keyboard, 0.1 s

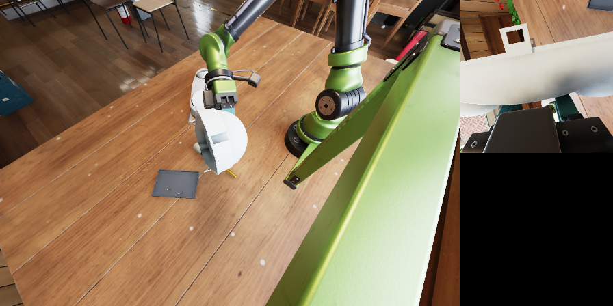R -4 317 213, 15 50 -85, -23 85 46, 50. Camera 527, 0 88 47, 100 0 0

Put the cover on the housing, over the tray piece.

> d2 r3 w14 e4 l4 z12
